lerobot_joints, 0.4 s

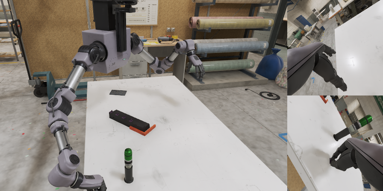R joints 4 56 53 110 -69 -117, 390 -612 18, 34 -1 -94, 43 89 15, 0, tips 15 39 124, 21 52 125, 5 43 71, -11 40 63, -27 38 57. L joints 26 36 123 55 -103 0, 499 331 318, 0 0 -100, -87 50 0, 96, tips 15 12 123, 26 -105 124, 5 -106 125, -16 -106 122, -40 -102 103. Torso joints 462. Base. Camera 842 -1048 831, -43 78 -45, 87 49 2
{"right_j1.pos": 4.3, "right_j2.pos": 56.2, "right_j3.pos": 53.5, "right_j4.pos": 110.4, "right_j5.pos": -68.9, "right_j6.pos": -117.1, "right_grip.pos": 0, "right_thumb_x.pos": 14.9, "right_thumb_y.pos": 39.1, "right_thumb_z.pos": 124.4, "right_index_x.pos": 20.8, "right_index_y.pos": 52.1, "right_index_z.pos": 125.3, "right_middle_x.pos": 5.0, "right_middle_y.pos": 43.5, "right_middle_z.pos": 71.4, "right_ring_x.pos": -11.4, "right_ring_y.pos": 40.2, "right_ring_z.pos": 63.4, "right_little_x.pos": -27.1, "right_little_y.pos": 37.6, "right_little_z.pos": 57.5, "left_j1.pos": 25.9, "left_j2.pos": 36.2, "left_j3.pos": 123.2, "left_j4.pos": 55.0, "left_j5.pos": -102.8, "left_j6.pos": -0.1, "left_grip.pos": 100, "left_thumb_x.pos": 15.0, "left_thumb_y.pos": 12.0, "left_thumb_z.pos": 123.1, "left_index_x.pos": 25.9, "left_index_y.pos": -105.4, "left_index_z.pos": 124.4, "left_middle_x.pos": 5.0, "left_middle_y.pos": -106.2, "left_middle_z.pos": 125.3, "left_ring_x.pos": -16.1, "left_ring_y.pos": -106.3, "left_ring_z.pos": 121.7, "left_little_x.pos": -39.7, "left_little_y.pos": -102.0, "left_little_z.pos": 103.2, "t1.pos": 462.4, "forward.pos": 0.0, "left.pos": 0.0, "turn_left.pos": 0.0}

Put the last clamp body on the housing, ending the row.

{"right_j1.pos": 3.1, "right_j2.pos": 57.0, "right_j3.pos": 55.1, "right_j4.pos": 111.3, "right_j5.pos": -68.2, "right_j6.pos": -116.2, "right_grip.pos": 0, "right_thumb_x.pos": 15.9, "right_thumb_y.pos": 43.3, "right_thumb_z.pos": 122.7, "right_index_x.pos": 21.0, "right_index_y.pos": 47.2, "right_index_z.pos": 123.5, "right_middle_x.pos": 5.0, "right_middle_y.pos": 43.5, "right_middle_z.pos": 68.4, "right_ring_x.pos": -11.4, "right_ring_y.pos": 41.2, "right_ring_z.pos": 61.4, "right_little_x.pos": -27.1, "right_little_y.pos": 38.6, "right_little_z.pos": 55.5, "left_j1.pos": 25.9, "left_j2.pos": 36.2, "left_j3.pos": 123.2, "left_j4.pos": 55.0, "left_j5.pos": -102.9, "left_j6.pos": -0.1, "left_grip.pos": 100, "left_thumb_x.pos": 15.0, "left_thumb_y.pos": 12.0, "left_thumb_z.pos": 123.1, "left_index_x.pos": 25.9, "left_index_y.pos": -105.4, "left_index_z.pos": 124.4, "left_middle_x.pos": 5.0, "left_middle_y.pos": -106.2, "left_middle_z.pos": 125.3, "left_ring_x.pos": -16.1, "left_ring_y.pos": -106.3, "left_ring_z.pos": 121.7, "left_little_x.pos": -39.7, "left_little_y.pos": -102.0, "left_little_z.pos": 103.2, "t1.pos": 462.4, "forward.pos": 0.0, "left.pos": 0.0, "turn_left.pos": 0.0}
